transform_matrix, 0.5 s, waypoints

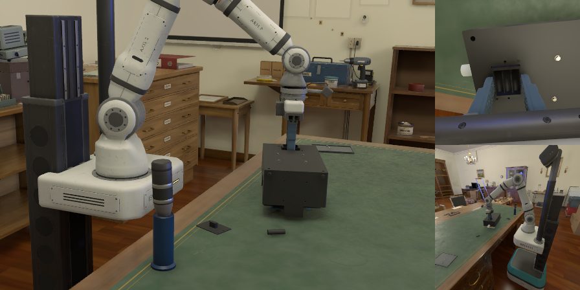R 503 125 133, 0 0 -100, 28 -96 0, 37. Base. Camera 793 -1250 461, -33 91 -24, 94 35 3
matrix: 0.960 0.282 0.000 0.503 0.282 -0.960 0.003 0.125 0.000 -0.003 -1.000 0.133; gripper: 0.037
base: 0.000 0.000 0.000

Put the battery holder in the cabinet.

matrix: 0.960 0.280 0.001 0.503 0.280 -0.960 0.000 0.125 0.001 0.001 -1.000 0.131; gripper: 0.052
